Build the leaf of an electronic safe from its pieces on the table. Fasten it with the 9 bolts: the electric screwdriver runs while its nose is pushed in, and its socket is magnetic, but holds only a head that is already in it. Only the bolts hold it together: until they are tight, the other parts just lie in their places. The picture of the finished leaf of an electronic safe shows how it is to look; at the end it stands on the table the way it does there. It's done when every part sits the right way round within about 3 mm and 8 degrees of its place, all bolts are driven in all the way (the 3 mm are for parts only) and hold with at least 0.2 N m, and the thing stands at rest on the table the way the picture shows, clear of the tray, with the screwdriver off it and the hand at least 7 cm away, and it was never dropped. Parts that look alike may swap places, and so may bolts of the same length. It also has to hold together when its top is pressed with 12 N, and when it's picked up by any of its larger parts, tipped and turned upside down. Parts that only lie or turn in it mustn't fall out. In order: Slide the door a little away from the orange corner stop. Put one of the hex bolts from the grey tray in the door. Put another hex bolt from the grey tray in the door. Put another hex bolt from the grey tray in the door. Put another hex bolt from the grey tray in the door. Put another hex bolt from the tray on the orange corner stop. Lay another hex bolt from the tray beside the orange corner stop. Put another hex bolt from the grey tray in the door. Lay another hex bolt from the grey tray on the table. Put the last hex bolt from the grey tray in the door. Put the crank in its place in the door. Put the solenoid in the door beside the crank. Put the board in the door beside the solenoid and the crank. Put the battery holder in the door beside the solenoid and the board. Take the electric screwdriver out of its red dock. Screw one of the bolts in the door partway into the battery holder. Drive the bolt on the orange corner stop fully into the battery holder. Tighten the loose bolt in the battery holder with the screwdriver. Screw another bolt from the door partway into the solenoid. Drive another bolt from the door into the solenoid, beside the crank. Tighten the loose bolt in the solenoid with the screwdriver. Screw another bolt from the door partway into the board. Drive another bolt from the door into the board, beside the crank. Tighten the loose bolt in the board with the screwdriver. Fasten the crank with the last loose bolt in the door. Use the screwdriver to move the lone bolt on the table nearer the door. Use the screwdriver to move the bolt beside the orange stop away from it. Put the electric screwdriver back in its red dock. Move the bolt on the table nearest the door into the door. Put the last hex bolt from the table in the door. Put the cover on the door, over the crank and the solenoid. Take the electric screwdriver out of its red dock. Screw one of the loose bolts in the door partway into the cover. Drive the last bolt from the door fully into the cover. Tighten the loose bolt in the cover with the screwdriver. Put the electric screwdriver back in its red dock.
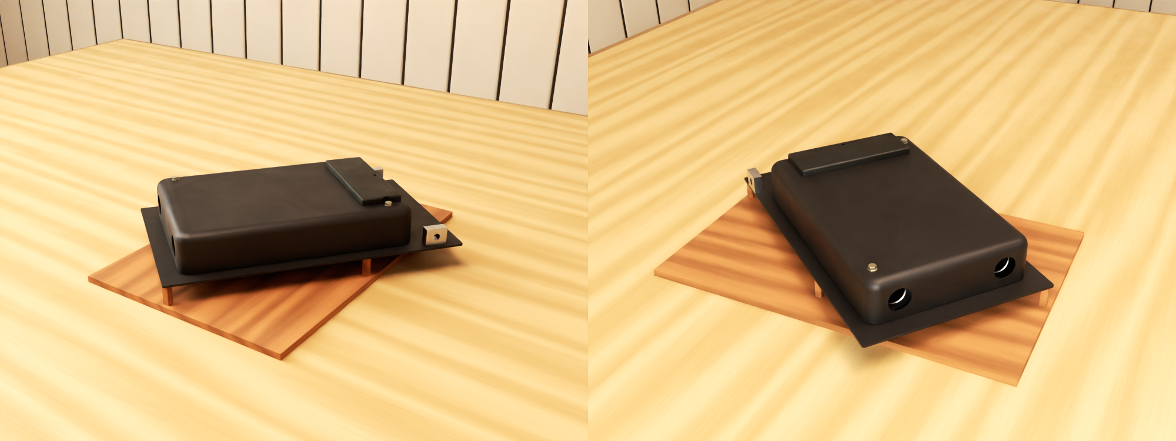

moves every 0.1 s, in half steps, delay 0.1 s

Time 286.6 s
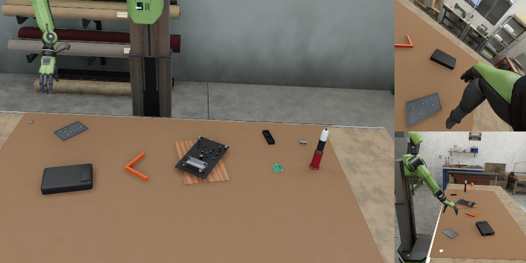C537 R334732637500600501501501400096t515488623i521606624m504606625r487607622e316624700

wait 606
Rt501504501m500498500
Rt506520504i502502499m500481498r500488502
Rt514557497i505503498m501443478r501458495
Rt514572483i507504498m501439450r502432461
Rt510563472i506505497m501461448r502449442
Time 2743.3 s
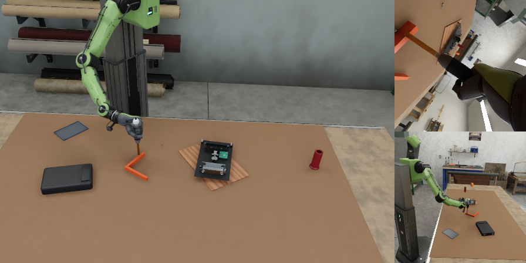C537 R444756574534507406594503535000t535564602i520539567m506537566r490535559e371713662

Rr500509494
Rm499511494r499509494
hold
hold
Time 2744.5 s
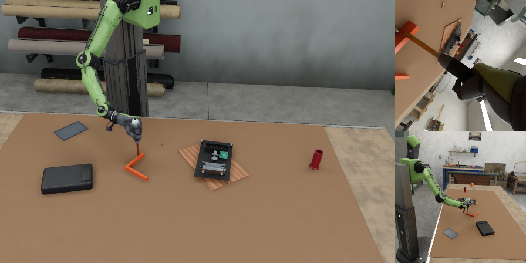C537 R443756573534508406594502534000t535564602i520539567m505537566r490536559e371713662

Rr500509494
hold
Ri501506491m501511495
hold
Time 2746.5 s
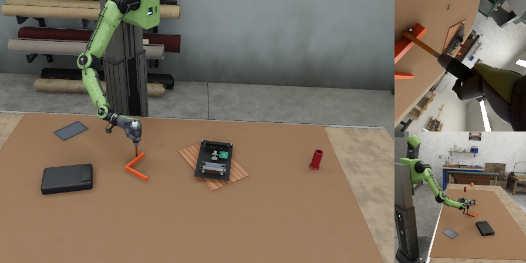C537 R442759573533506406594504534000t535564602i520538567m505537566r490536560e373714663

R500502502
Rm501510494
Ri500506491
hold
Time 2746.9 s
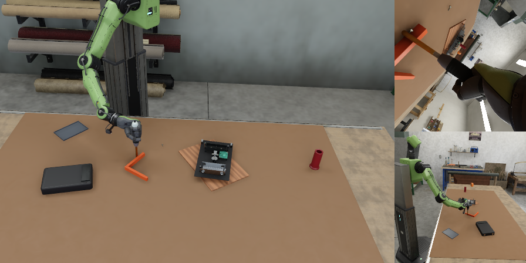C537 R442759573533505406594504533000t535564602i520538567m505537566r490536560e373714663

hold
hold
hold
hold
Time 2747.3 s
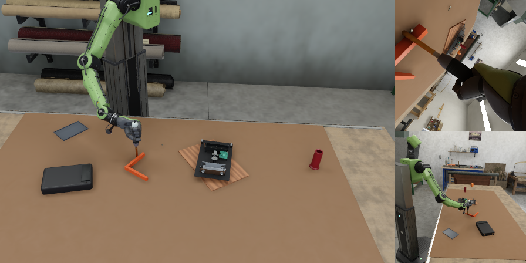C537 R442759573533505406594504533000t535564602i520538567m506537566r491536560e373714663

hold
Rm499511494
hold
hold
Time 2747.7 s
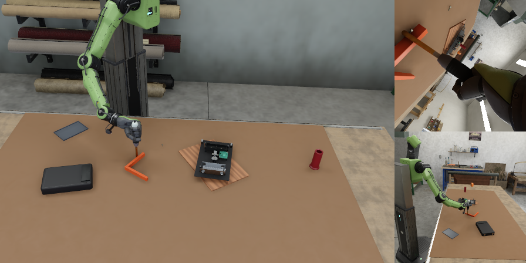C537 R442759573533505406594504533000t535564602i520538567m506537566r491536560e373714663

hold
Ri501506491
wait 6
Rm501511495
R502498500
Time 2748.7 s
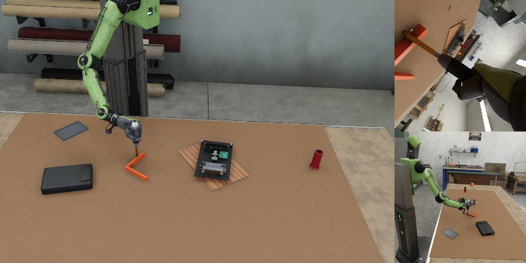C537 R442759573533505406594504533000t535564602i520538567m505537566r491536560e373714663

R502496500
hold
R502498500r499507493
R502502500
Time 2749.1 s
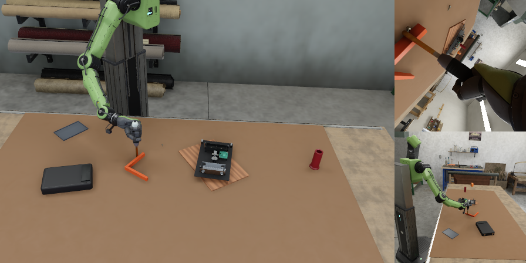C537 R442759573533505406594504533000t535564602i520539567m506538566r491536560e373714663

R500502500502502500500m499510494
hold
Rr499508494
R502500502
hold
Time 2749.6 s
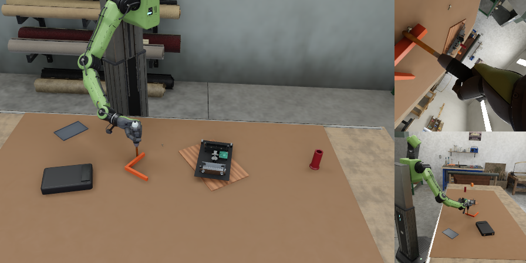C537 R442759573532506406594504533000t535564602i520538566m505537566r490535559e373714663

R500500502i500506491
hold
hold
hold
Rr500508494
hold
hold
hold
Rm501511495
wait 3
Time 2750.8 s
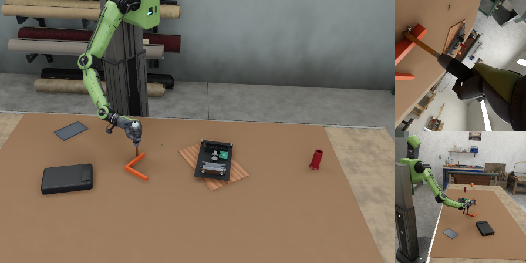C537 R442759573532506406594504533000t535564602i520538567m506537566r490535559e373714663

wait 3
Ri501506491m499511494
hold
hold
R502498500
R504496500
hold
R502498502
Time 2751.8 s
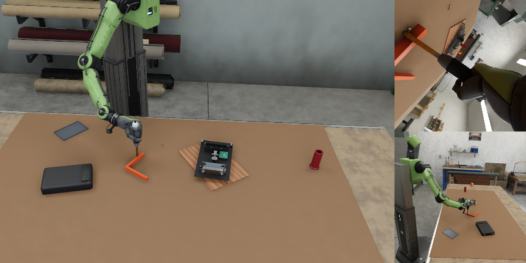C537 R443759573532506406594504532000t535564602i520538566m505537566r490535559e373714663

R500500502
R500502502
R500502500
hold
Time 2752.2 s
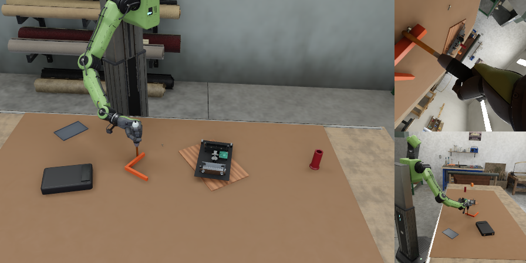C537 R443759573532506406594504533000t535564602i520538566m505537566r490536560e373714663

Rm501510494
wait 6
Rm500511494
hold
hold
Rm499511495
Ri500506491
hold
hold
hold
hold
hold
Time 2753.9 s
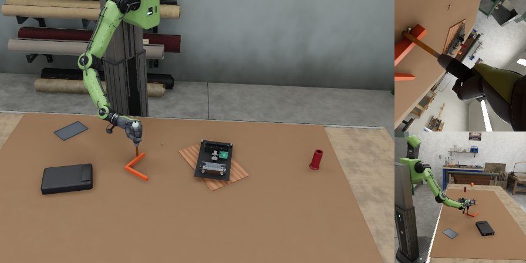C537 R443759573532506405595504532000t535564602i520538567m505537566r490536560e373714663

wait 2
R502500500
R504498500m501510494
R502500500
R502502500
R500504500
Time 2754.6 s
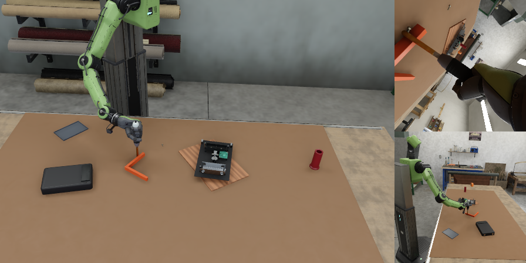C537 R443759573532506406594504532000t535564602i520538566m506537566r490536560e373714663

R500504500500502500500i501506491
hold
hold
R500504500
hold
Rr499508495
Rm499511494
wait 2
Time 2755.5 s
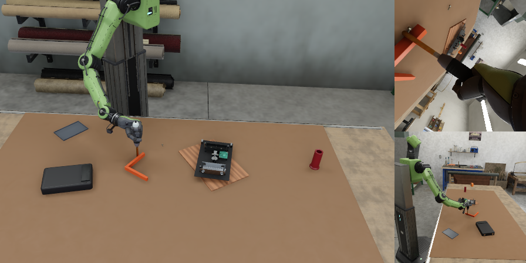C537 R443760573532506405595504532000t535564602i520538566m505537566r490536560e373715664

R500504500
Rr500508494
hold
hold
hold
Rm501510494
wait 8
R500506504500500498500
R499506506500498498500
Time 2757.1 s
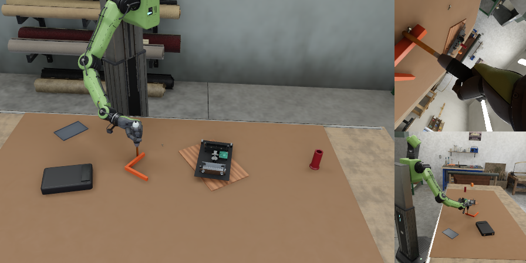C537 R443760573532506405595504532000t535564603i520538566m506537566r490536560e373715664

R497506508
R497504508500498500500m499511494
R497504508500498500500
R495506508500498500500
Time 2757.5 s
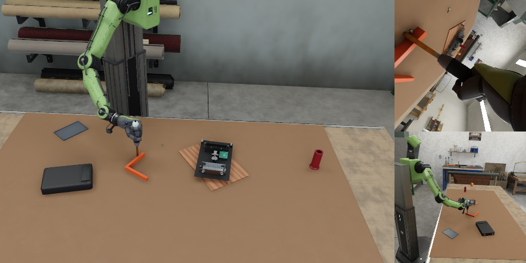C537 R443760574534506406594504534000t535564602i520538567m505537566r490536560e373715664

R493506509502498500500
R493506511502498500500
R493504511502498500500
R495504510500498500500
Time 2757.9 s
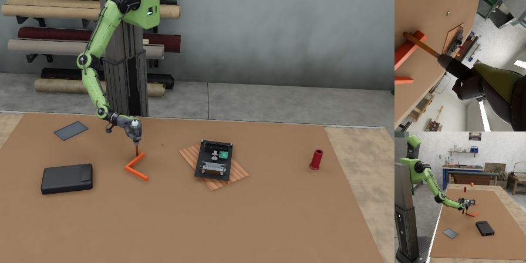C537 R442760576536506407593504536000t535564602i520538567m505537566r490536560e371714664

R499504510500498502500m501511494
R501504510500498502500
R501502512
R501502510500498500500
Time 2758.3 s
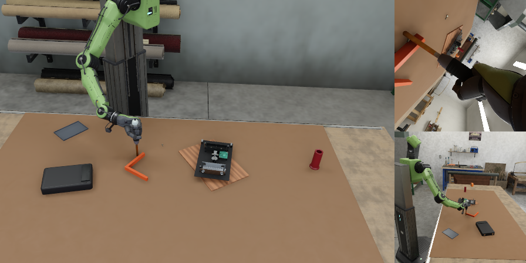C537 R442760578537506407593504537000t535564602i520538567m506537566r490536560e370714665

R501504508500498500500i500506490
R501504510
R503504512500498500500
R503504512
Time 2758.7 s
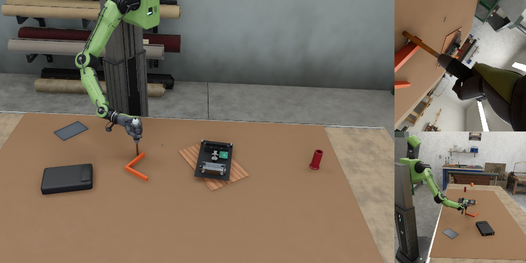C537 R443760580539506408592504539000t535564603i520538566m506537566r490536560e369714666

R503504510r499507494
R503504510502498500500
R503502510m499511495
R503502510
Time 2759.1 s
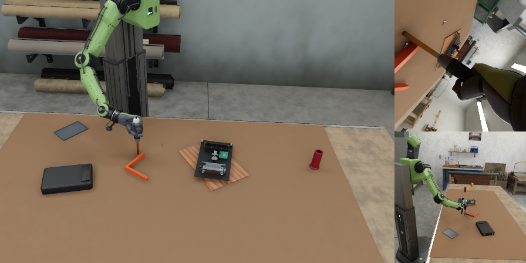C537 R444760582540506409591504540000t535564603i520538566m505537566r490535560e368714666

R503504510500498500500
R503504510
R503504510500498498500i501506491
R503504510
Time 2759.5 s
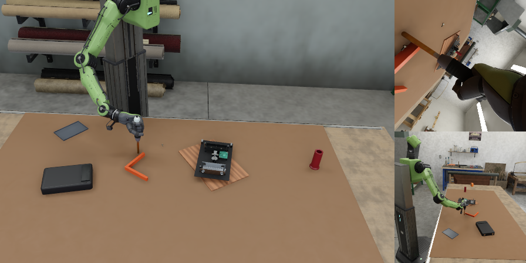C537 R444760584541506409591505541000t535564603i520538566m505537566r490535560e367714667

R503504510m501511494
R501504510502498500500
R501504510
R501504510
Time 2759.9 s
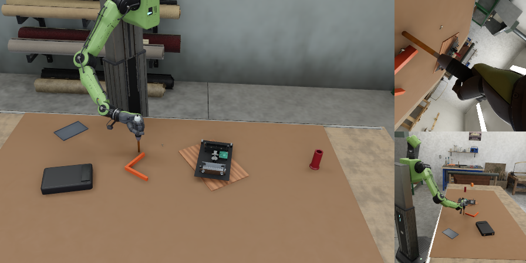C537 R445760586542506410590505543000t535564603i520538566m506537566r490535560e367714668

R503504510r500508493
R503504510500498498500
R503504510
R503504510
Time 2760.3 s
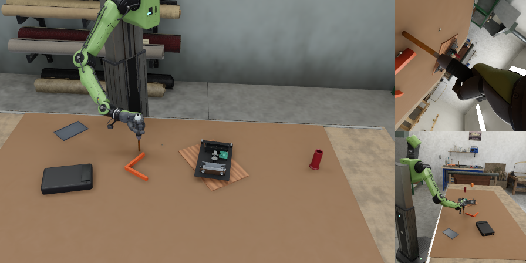C537 R445760588544506410590505544000t535564603i520538566m506537566r490535559e366713668

R505506512
R505506512
R503504510502500500500
R503504510500498500500
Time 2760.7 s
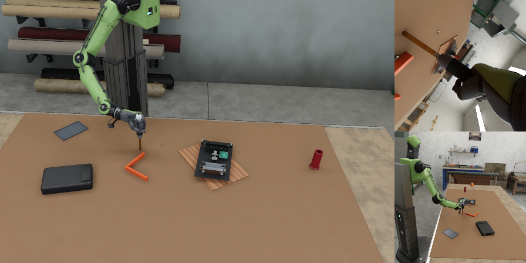C537 R446760590545507411589505545000t535564603i520538566m506537566r490535559e365714670

R503504510
R503504510r500508494
R503504510
R503504510502500498500
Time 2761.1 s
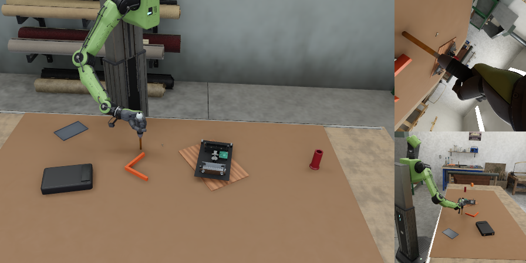C537 R447760592546506411589505546000t535564603i520538566m506537566r491535559e364714670

R503506512502500498500
R503504512m499511494
R503504512500498498500
R503504510
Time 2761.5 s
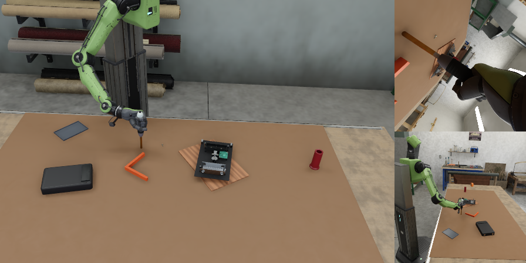C537 R447760594546506412588505547000t535564603i520538566m505537566r491535559e364714671

R503504510
R503504510
R503504510
R503502508500500500500m501511494
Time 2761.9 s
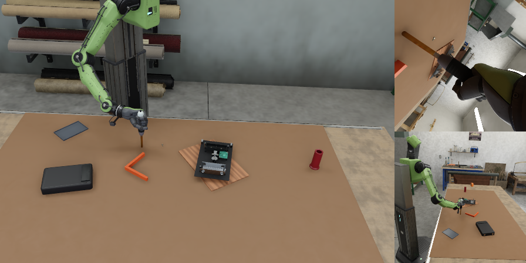C537 R448760596547506412588504548000t535564603i520538566m505537566r491536560e363714672

R503498506
R502496502500498498500i500507492r499508494
R502492500502498498500
R502486500502496498500
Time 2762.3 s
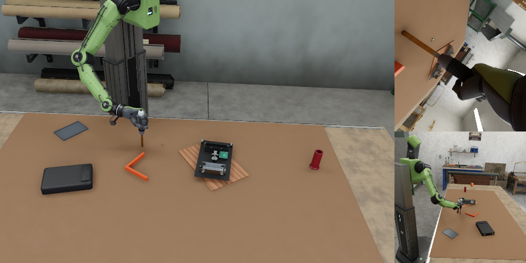C537 R448759597549506413587504549000t535564603i520539567m506537566r490535560e362713672

R502484500500496500500
R502488502
R502492500500498500500
Ri501506491
